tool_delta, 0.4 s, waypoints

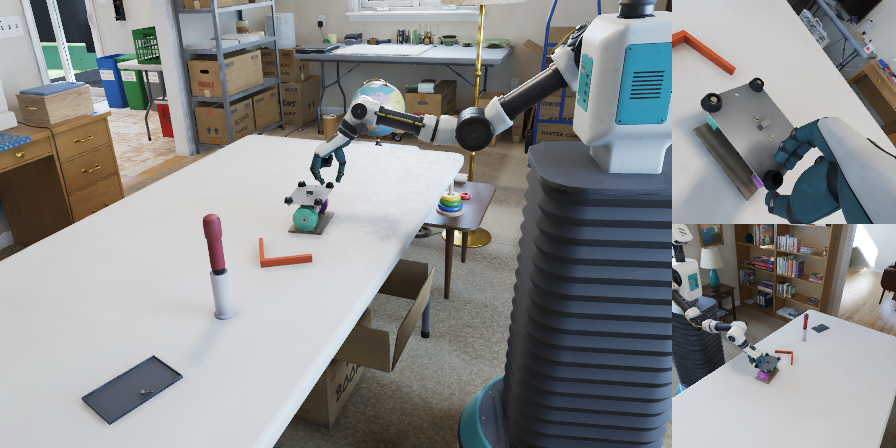R -40 564 1500, 0 100 1, -99 0 -10, 31, tips 15 24 124, 24 70 125, 6 70 125, -10 40 66, -21 39 60. Base. Camera 682, -2 43 90, 100 4 0

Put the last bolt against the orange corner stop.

R499500465500500500501t500500500i500500500m500500499r500500499l500500500 B500500500
